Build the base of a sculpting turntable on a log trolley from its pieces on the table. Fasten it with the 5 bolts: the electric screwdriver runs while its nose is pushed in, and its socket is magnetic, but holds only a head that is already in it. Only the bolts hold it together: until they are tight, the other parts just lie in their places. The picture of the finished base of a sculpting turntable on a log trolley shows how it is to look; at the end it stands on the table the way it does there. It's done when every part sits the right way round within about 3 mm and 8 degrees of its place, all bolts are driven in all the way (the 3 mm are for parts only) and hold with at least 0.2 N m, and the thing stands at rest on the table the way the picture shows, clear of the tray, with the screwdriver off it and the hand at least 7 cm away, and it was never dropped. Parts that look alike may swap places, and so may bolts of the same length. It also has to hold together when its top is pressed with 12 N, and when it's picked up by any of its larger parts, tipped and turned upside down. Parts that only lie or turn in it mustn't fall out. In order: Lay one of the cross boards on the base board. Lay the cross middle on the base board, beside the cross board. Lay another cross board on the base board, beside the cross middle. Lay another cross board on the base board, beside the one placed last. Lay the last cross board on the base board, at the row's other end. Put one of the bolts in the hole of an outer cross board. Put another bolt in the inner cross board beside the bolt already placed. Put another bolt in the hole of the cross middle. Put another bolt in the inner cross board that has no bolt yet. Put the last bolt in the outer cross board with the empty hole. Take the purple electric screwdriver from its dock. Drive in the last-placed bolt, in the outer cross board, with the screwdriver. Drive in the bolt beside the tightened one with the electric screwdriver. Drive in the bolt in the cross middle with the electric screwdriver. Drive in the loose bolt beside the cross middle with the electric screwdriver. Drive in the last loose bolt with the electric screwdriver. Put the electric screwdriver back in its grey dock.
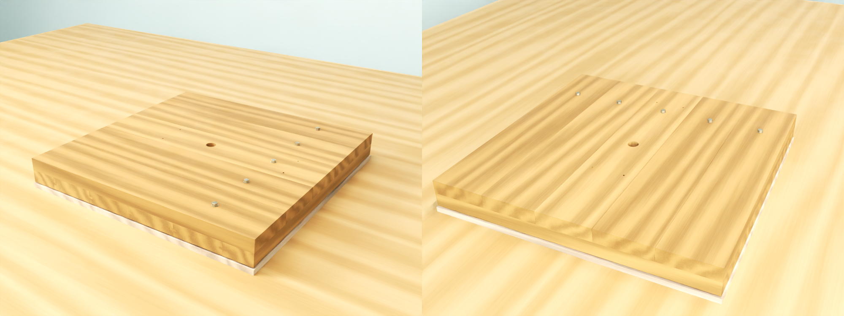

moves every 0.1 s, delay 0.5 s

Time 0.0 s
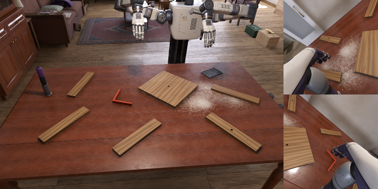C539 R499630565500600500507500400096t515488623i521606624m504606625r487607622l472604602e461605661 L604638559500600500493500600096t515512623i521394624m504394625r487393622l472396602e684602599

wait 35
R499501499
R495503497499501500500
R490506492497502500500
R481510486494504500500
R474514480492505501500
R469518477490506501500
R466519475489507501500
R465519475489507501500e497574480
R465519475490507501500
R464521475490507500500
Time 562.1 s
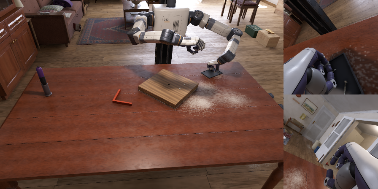C539 R586635514562578490577437487004t518533606i518561608m507544574r490540566l479539560e490637580 L645717591501600500556500417000t518460605i519446607m507456566r490458558l478459553e692659638

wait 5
Le491530507
hold
L501501501i500503499
Lt500497499
Li501504498m500500499r499499499l500500499
L500499500t500497499i500503498m500499498r499499498l500499498
L500498500t500498500i500502499e502495500
L500495500t500499500m500500499
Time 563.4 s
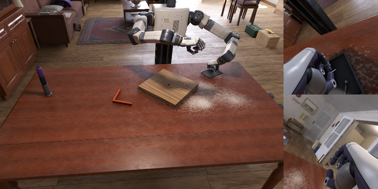C539 R586635514562578490577437487004t518533606i518561608m507544574r490540566l479539560e490637580 L645717591500600500556500417000t518460605i519446606m507456567r490459559l479459554e690666640

L500492500i500501499m500501501r500500501l501501501e503490499
L500492500r500501502l501501502
L500494500m500500502r500501502
Lm500500502r500500502l500500502
Lm500500502r500500502
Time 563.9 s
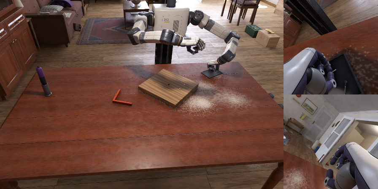C539 R587635514562578490577437487004t518533606i518561608m507544574r490540566l479539560e490637580 L645717591501600500556500417000t518459605i519446607m507455565r490458557l478458552e690666640

Lt500500501i500501500m500500502l500501501
hold
Ll501500501
Lt500499499m499500501r500500501
hold
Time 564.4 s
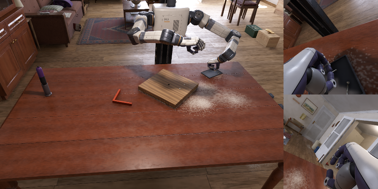C539 R586635514562578490577437487004t518533606i518561608m507544574r490540566l479539560e490636580 L645714591501600500556499417000t518459605i519446607m507456567r490458560l479459554e691663639

hold
Lm500500501
hold
hold
hold
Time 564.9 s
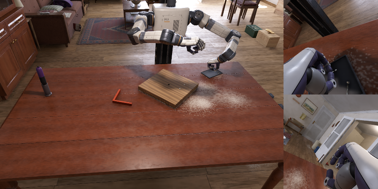C539 R586635514562578490577437487004t518533606i518561608m507544574r490540566l479539560e490636580 L645714591501600500556500417000t518460606i519446607m506456569r490459562l479460556e691663639

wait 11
Lt500500501
hold
hold
Lt500499499
hold
hold
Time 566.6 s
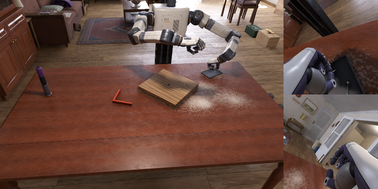C539 R586635514562578490577437487004t518533606i518561608m507544574r490540566l479539560e490636580 L645714591501600500556500417000t518460606i519446607m506456570r490459562l479460556e691663639

hold
hold
hold
hold
hold
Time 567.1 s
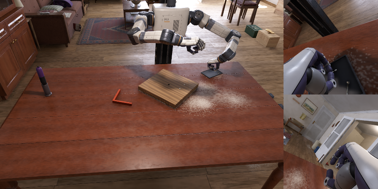C539 R586635514562578490577437487004t518533606i518561608m507544574r490540566l479539560e490636580 L645714591501600500556500417000t518460606i519446607m506456570r490459562l479460556e691663639

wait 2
R497503500 L500498500
R491507500500501500500 L499494500
R481514499500502500500 L495488496499499501500
R471521499500503500500 L489482490497499503500
R463529498500503500500 L480478482494500505500
R458533498500504500500 L473476475492500507500
R458535498500504500500e467521514 L468477470491499509500
R459535498500504500500 L466479467491499509500
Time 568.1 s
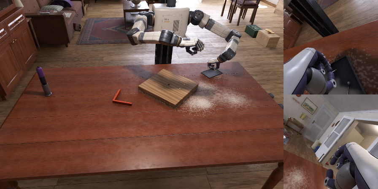C539 R584636514562578490577438486004t518533606i518561608m507544574r490540566l479539560e489637580 L645713591500600500556500417000t518460606i519446607m506456570r490459562l479460556e691663639

R459535498501504500500 L464482466491499509500
R458534498501504500500 L463484465491499509500e482502475
R457534498500504500500 L463487465490499509500
R457534498500503500500 L463489465490500509500
R458534497500504500500e481515516 L463491465490500510500
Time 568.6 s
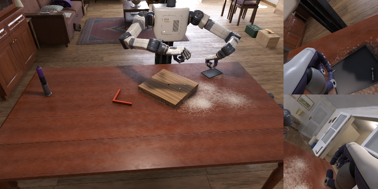C539 R566651513561578485576438482004t518533606i518561608m507544574r490540566l479539560e474647586 L633702580490599488557496418000t518460606i519446607m506456570r490459562l479460556e688663633

R459534496500504500500 L463491465490499510500
R459534496500504500500 L463492464490499509500
R459534496500504500500 L463494464490499509500
R459534496500504500500 L462495464490499509500
R458535498500504500500e490510513 L461497464490499509500
